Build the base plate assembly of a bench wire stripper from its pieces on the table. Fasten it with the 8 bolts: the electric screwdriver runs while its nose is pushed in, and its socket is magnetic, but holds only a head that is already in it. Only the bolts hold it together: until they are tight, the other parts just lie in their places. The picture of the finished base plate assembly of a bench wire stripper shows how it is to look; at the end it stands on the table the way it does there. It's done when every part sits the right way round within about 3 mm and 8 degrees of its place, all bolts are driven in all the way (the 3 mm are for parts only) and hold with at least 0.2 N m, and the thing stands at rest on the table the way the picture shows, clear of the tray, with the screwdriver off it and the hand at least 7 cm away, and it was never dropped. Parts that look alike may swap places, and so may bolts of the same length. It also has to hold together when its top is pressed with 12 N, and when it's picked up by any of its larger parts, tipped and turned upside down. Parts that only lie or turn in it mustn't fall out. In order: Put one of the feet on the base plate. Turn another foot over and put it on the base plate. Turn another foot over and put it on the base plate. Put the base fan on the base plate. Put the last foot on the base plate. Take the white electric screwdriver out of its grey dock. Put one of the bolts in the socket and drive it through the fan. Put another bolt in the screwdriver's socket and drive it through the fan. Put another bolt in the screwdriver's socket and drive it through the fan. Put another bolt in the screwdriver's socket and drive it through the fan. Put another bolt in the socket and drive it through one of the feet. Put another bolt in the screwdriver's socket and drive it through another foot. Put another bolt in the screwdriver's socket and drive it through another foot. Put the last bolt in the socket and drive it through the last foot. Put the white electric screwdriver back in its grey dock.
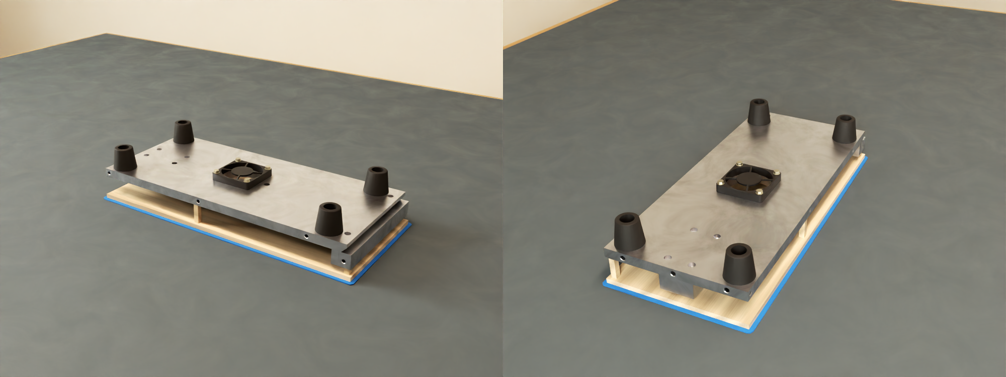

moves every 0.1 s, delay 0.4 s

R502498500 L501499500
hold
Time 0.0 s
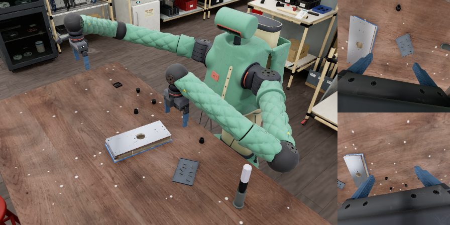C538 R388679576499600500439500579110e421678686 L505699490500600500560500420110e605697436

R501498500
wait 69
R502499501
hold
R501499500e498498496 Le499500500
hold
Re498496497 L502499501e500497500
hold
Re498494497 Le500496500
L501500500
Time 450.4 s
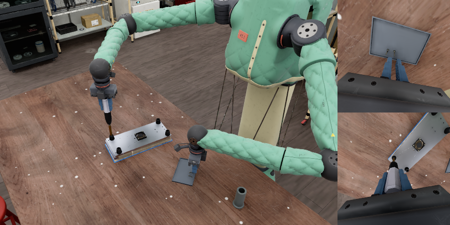C538 R424708519501600501599499487029e442652645 L528759469500600500527500596012e642688419

R502494500
R501495500
hold
hold
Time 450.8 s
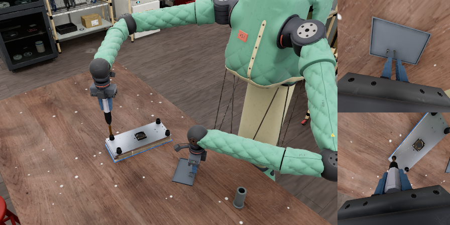C538 R424708519501600501599499487029e442652645 L527759469500600500527500596012e642688419

hold
hold
hold
hold
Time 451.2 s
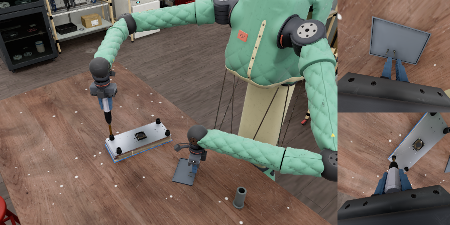C538 R424707519501600501599499487029e442651645 L528758469500600500527500596012e642688419

hold
hold
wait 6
R502498501
hold
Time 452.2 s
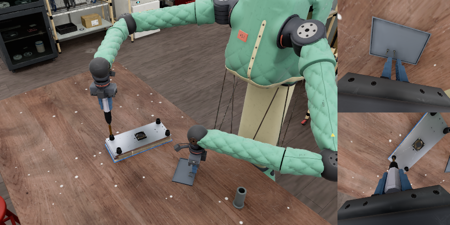C538 R424707519501600501599499487029e442651645 L527758469500600500527500596012e642688419

R501500501
R501502500
hold
R502500500
hold
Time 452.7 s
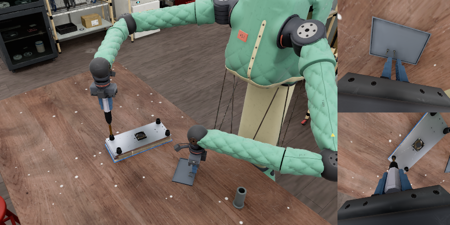C538 R424707519501600500599499487029e442651645 L527758469500600500527500596012e642688419

hold
hold
hold
hold
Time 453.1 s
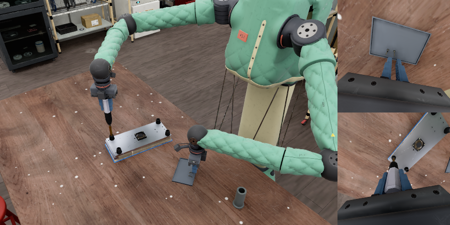C538 R425708519501600500599499487029e442652645 L527759469500600500527500596012e642688419

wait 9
R500498500
R500499500
R501500500
R501500500
hold
R500498501
R501498501
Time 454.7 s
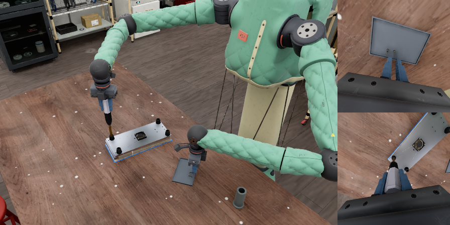C538 R424709518501600501599499487029e442652645 L528758469500600500527500596012e642688419

R501498501
hold
R501498500
hold
